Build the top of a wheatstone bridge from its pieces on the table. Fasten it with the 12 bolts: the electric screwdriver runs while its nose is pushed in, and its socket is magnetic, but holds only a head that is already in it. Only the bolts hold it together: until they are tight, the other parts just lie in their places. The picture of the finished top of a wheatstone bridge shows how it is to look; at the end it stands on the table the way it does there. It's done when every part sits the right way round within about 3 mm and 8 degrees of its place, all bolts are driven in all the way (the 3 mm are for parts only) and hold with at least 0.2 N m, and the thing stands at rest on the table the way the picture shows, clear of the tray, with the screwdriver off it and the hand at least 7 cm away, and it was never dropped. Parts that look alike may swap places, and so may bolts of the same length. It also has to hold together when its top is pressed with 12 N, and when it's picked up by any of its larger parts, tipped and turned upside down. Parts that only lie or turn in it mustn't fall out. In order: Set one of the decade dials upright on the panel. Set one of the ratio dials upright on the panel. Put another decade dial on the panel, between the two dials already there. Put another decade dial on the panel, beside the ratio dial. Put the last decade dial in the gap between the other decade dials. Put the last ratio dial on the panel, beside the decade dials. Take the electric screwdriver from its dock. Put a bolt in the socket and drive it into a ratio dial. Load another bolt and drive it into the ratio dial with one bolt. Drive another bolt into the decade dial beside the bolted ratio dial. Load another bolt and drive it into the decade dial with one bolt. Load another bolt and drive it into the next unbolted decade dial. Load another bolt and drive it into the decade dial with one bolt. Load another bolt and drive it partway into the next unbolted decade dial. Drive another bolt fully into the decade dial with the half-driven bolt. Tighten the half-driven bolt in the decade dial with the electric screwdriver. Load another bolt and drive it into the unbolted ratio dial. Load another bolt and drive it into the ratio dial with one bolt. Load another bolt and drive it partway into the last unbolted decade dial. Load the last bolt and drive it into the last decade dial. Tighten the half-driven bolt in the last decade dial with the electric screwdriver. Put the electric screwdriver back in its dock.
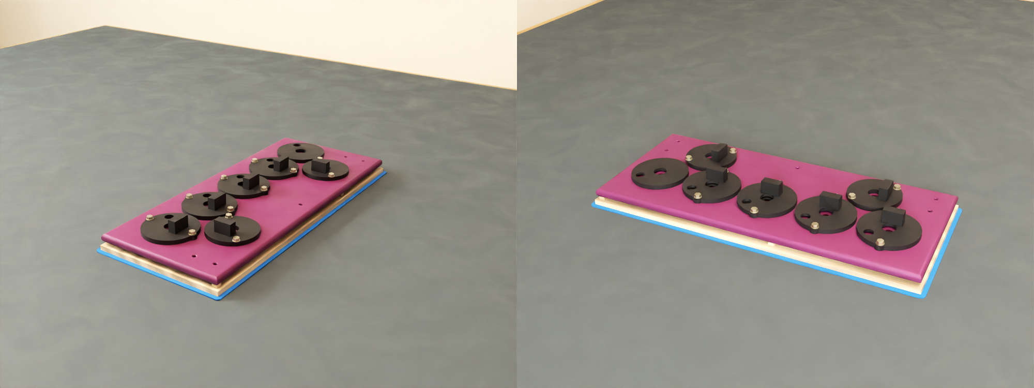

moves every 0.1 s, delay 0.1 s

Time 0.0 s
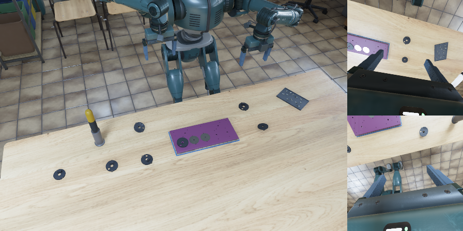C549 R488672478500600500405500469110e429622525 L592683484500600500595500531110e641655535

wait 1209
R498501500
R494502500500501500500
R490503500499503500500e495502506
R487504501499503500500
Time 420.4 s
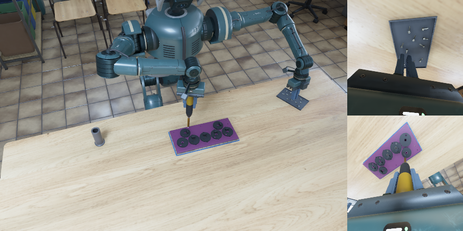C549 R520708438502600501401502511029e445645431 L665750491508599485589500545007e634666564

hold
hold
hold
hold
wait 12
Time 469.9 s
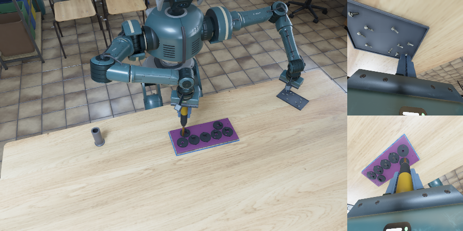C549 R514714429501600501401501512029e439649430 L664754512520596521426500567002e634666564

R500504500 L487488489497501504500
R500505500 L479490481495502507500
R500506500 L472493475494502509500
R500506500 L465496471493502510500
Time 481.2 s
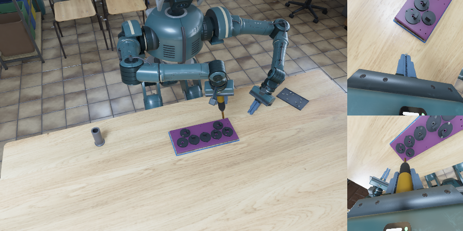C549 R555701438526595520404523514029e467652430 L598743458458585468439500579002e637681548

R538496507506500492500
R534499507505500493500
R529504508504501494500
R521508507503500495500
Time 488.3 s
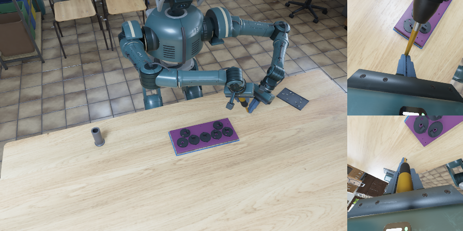C549 R578703443540586531410532528029e482660433 L595736455458585468439500579002e637682545

L499499500
hold
hold
hold
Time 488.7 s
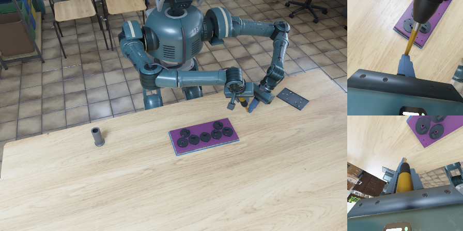C549 R578703443540586531409533526029e482660433 L595736455459585468439500579000e637682545

hold
hold
hold
hold
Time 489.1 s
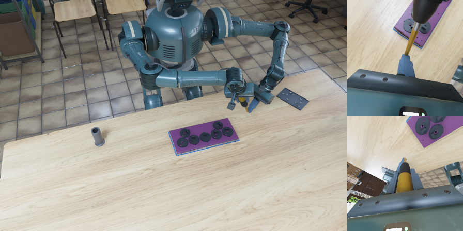C549 R578703443540586531409533526029e482660433 L594736455459585468439500579000e637682545

hold
hold
hold
L499499500
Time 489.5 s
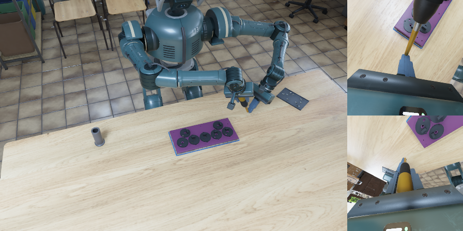C549 R578703444540586531409534526029e482660433 L595736455459585468439500579000e637682545

hold
hold
hold
hold
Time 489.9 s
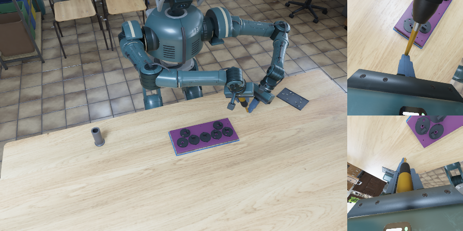C549 R578703443540586531409533526029e482660433 L595736455459585468439500579000e637682545

hold
hold
hold
hold
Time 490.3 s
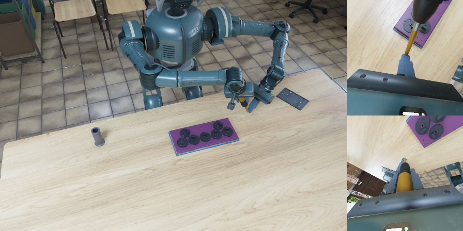C549 R578703443540586531409533526029e482660433 L594736455459585468439500579000e637682545

L499500500
hold
hold
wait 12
L499500500500500500515
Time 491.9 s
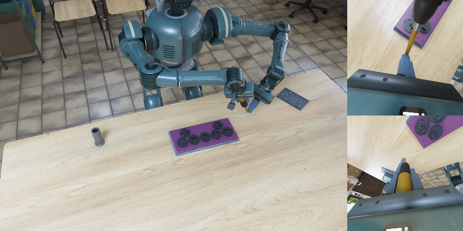C549 R578704443539587531409532525029e482660433 L595736455459585467439500579000e637682545

hold
hold
hold
L502498502
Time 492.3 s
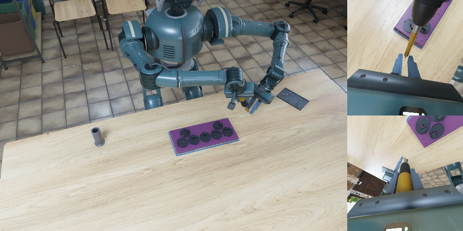C549 R578703444540586531409533526029e482660433 L594736455459585467439500579015e637682545

L506493505
R498497500500500501500 L508491506
R495493499499500502500 L506493505
R490491497497499503500 L509496506502497500494
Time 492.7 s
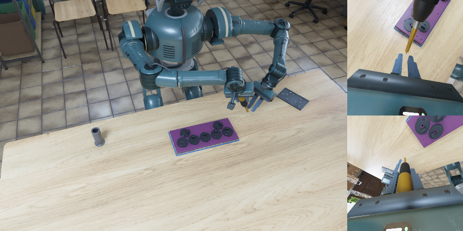C549 R578703444540586531409533526029e482660433 L597733457459585467439500579015e637680547

R482491494496499504500e490485498 L516498511505494499500
R473493492495499506500 L526502517508491498500
R466496489494499507500 L536508522511488497500
R462498488493498508500 L542511525513485496500
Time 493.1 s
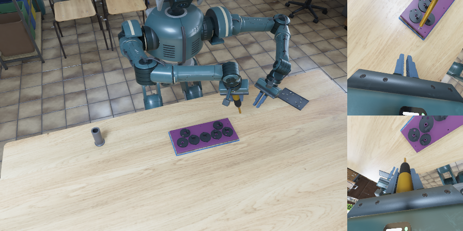C549 R568700441532591525406527522029e478654432 L606734463464589471430495572008e637676552

R462497490493498508500 L544511525513483495500
R462498492493498508500 L545512526513482494500
R462500491493498508500 L544513529513482493500
R462501490494498508500 L542512530512482493500
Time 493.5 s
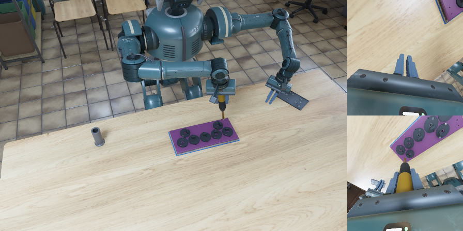C549 R552699436521597515403518517029e467649431 L625739474477596482414489549008e636672557

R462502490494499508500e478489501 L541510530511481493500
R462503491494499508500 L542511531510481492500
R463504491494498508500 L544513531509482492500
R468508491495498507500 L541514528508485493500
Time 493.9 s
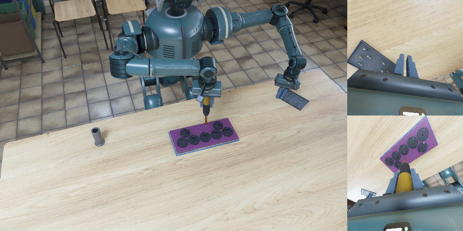C549 R535701432508599506401508513029e457645431 L644744488492599493402493521008e635669562

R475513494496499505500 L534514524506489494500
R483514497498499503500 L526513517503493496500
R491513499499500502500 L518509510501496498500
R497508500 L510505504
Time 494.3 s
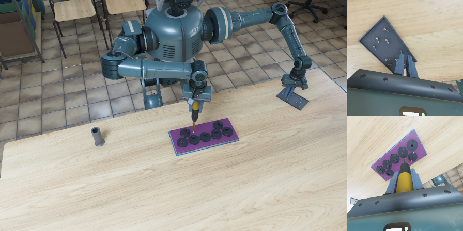C549 R525706430502600501401502511029e450646430 L658750497499600500400499506008e634667563

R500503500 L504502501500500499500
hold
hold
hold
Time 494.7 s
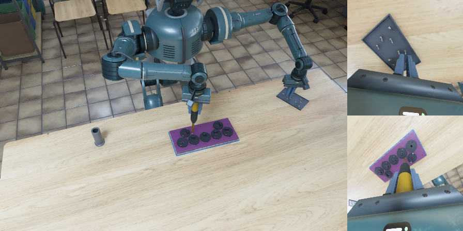C549 R525708430501600501401501512029e450647430 L660751497500600500400500505008e634668563

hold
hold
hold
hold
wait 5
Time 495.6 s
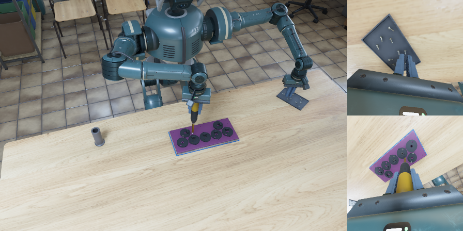C549 R525708430501600501401501512029e450647430 L660751497500600500400500505008e634668563

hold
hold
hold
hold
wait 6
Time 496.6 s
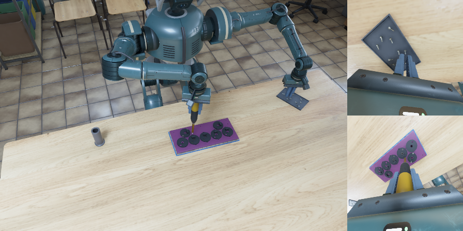C549 R525708430501600501401501512029e450647430 L660751497500600500400500505008e634668563

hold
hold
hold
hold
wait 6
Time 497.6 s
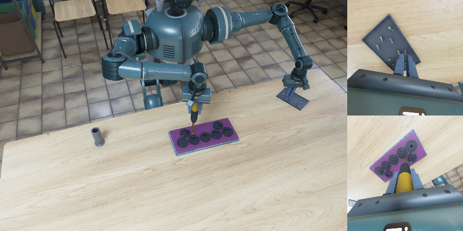C549 R525708430501600501401501512029e450647430 L660751497500600500400500505008e634668563

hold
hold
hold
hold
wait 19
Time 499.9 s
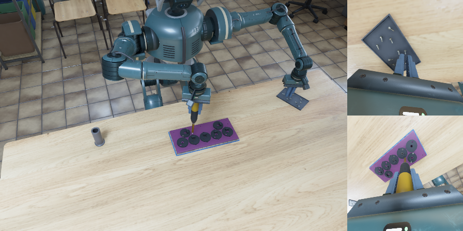C549 R525708430501600501401501512029e450647430 L660751497500600500400500505008e634668563

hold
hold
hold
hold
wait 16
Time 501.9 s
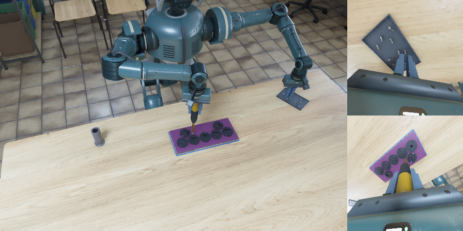C549 R525708430501600501401501512029e450647430 L660751497500600500400500505008e634668563

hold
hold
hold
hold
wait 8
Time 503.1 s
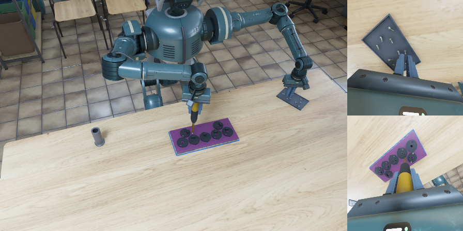C549 R525708430501600501401501512029e450647430 L660751497500600500400500505008e634668563

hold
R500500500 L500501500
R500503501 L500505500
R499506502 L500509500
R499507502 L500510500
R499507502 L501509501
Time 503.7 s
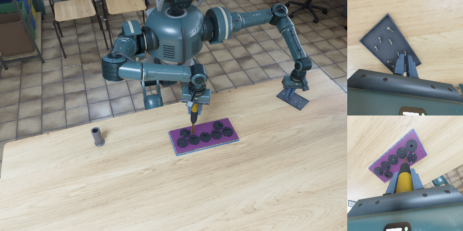C549 R525710430501600501401501512029e450647430 L660753497500600500400500505008e635668562

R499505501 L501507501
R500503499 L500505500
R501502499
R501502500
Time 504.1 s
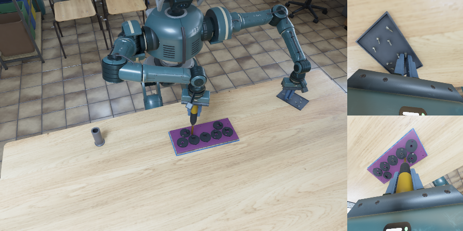C549 R524712430501600501401501512029e450649429 L660756497500600500400500505008e635669562

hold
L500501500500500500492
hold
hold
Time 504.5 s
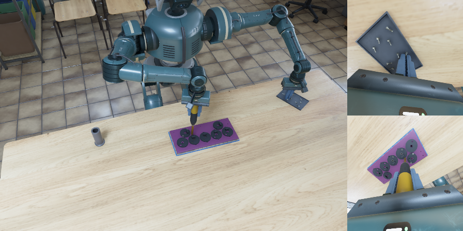C549 R524712431501600501401501512029e450649429 L660756497500600500400500505003e635669561

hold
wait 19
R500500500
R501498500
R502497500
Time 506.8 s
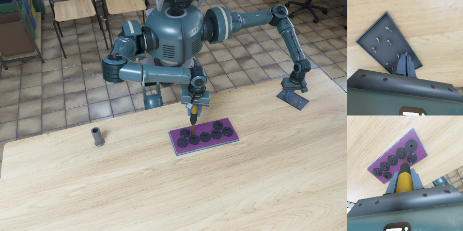C549 R524712430501600501401501512029e450649429 L660756497500600500400500505002e635669561

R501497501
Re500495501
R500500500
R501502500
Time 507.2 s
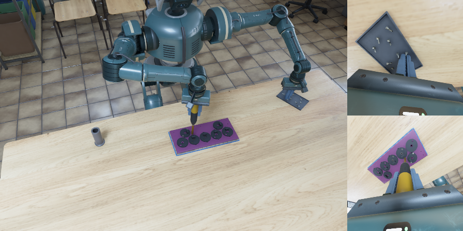C549 R525712431501600501401501512029e450648430 L660756497500600500400500505002e635669561

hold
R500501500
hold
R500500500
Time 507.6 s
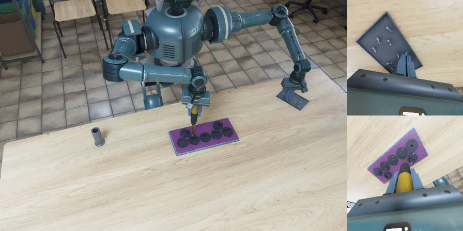C549 R525713431501600501401501512029e450648429 L660756497500600500400500505002e635669561

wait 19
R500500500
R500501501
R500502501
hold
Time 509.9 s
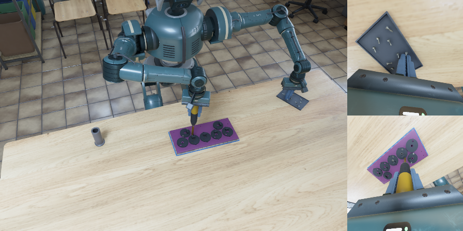C549 R525713431501600501401501512029e450648429 L660756497500600500400500505002e635669561

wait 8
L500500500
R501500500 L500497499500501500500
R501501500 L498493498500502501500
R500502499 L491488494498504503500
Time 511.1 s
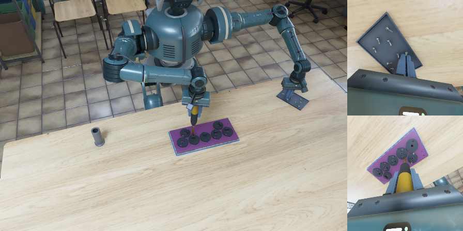C549 R525714431501600501401501512029e450648429 L660755497500600500400500506002e635669561

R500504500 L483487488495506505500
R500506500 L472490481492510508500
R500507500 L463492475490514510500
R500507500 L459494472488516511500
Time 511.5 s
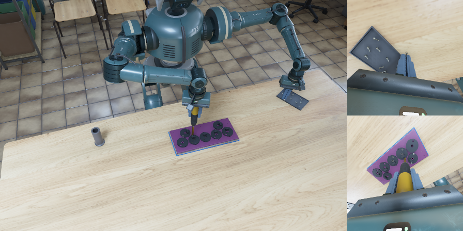C549 R525715431501600501401501512029e451649429 L650750491490599492402492519002e635668562

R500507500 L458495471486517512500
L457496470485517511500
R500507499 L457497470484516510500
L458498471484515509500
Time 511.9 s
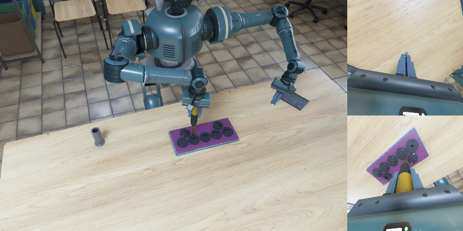C549 R525715431501600501401501512029e451649429 L631748478470592476413484546002e635670561

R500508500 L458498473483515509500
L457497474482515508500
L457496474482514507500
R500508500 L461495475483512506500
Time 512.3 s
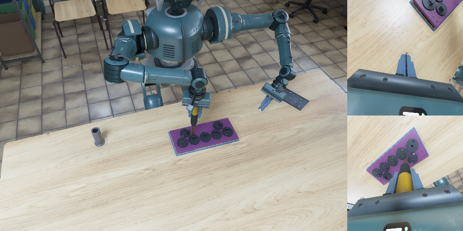C549 R525715431501600501401501512029e451649429 L612747466452579462428489568002e636674557

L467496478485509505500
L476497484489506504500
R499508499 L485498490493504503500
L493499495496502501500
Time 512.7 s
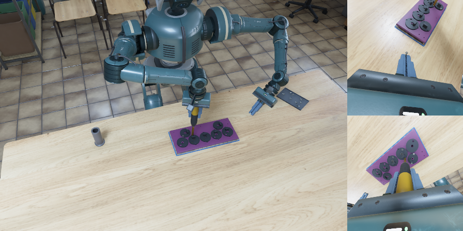C549 R525715431501600501401501512029e451649429 L599745458442567454437499578002e637679553

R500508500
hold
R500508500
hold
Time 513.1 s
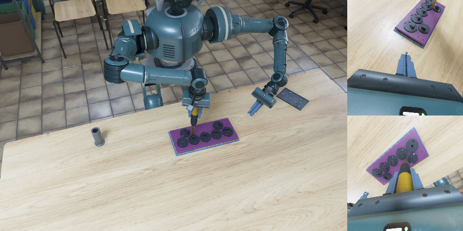C549 R525715431501600501401501512029e451649429 L598745457441566453438500579002e637680552

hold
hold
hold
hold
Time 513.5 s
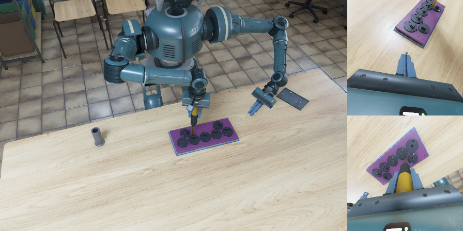C549 R525716431501600501401501512029e451649429 L598745457441566453438500579002e637680552

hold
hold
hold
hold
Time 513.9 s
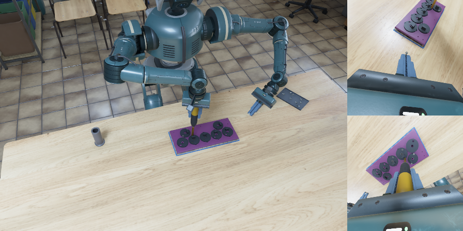C549 R525716431501600501401501512029e451649429 L598745457441566453438500579002e637680552

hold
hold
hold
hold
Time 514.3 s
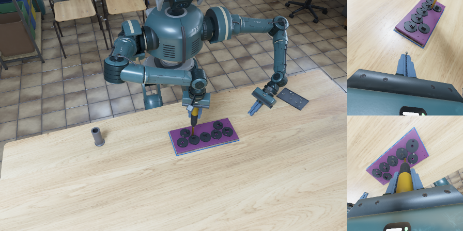C549 R525716431501600501401501512029e451650429 L598745457441566453438500579002e637680552

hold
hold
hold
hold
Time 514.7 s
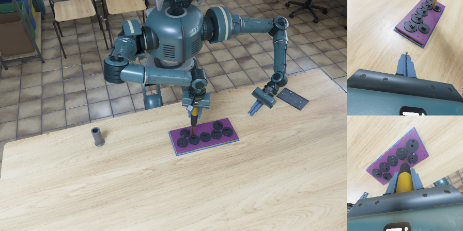C549 R525716431501600501401501512029e451650429 L598745457441566453438500579002e637680552

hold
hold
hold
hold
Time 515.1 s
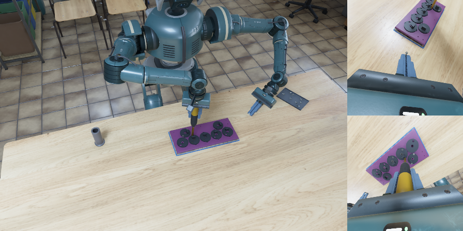C549 R525716431501600501401501512029e451650429 L598745457441566453438500579002e637680552

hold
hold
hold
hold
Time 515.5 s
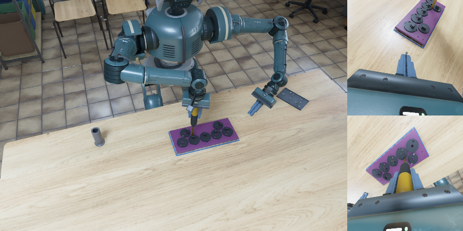C549 R525716431501600501401501512029e451650429 L598745457441566453438500579002e637680552

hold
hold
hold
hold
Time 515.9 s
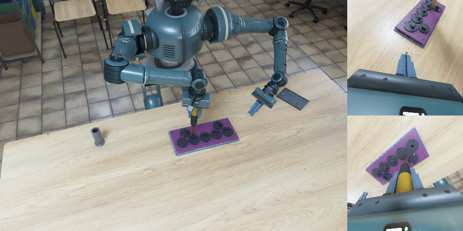C549 R525716431501600501401501511029e451650429 L598745457441566453438500579002e637680552

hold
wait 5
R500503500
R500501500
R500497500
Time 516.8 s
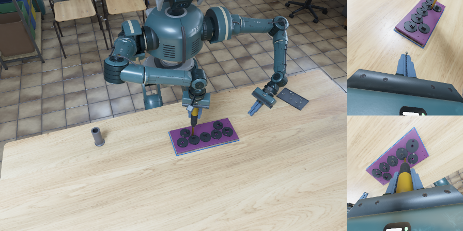C549 R525716431501600501401501512029e451650429 L598745457441566453438500579002e637680552

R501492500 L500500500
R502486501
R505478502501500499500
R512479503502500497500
